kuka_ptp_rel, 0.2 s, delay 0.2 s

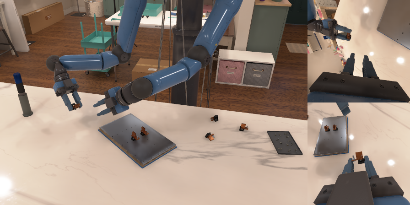R joints 51 11 87 50 -105 -98, 455 -414 106, 47 59 -66, 82 -56 9, 35. L joints -32 35 57 52 -71 -2, 532 -259 163, -9 -82 -57, 39 50 -78, 26. Torso joints 688. Camera 1369 166 747, -83 -20 -52, -24 97 0

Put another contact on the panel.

R: PTP_REL {A1 -4.17, A2 0.94, A3 -2.79, A4 3.42, A5 1.29, A6 -4.47}
R: GRIP(25.7)
L: PTP_REL {A1 0.00, A2 -0.06, A3 0.13, A4 -0.01, A5 -0.04, A6 0.04}
